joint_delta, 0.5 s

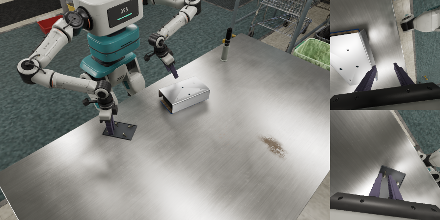R joints 52 71 -71 110 -107 78 -1, 387 -361 777, 0 0 -100, -63 77 0, 22. L joints 92 13 -106 107 84 -99 -15, 384 109 862, 10 40 -91, -95 31 3, 64. Torso joints 346. Base. Camera 1125 -832 1745, -46 54 -70, 76 65 1

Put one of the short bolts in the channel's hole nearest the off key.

R502501501503501502501486 B500500500
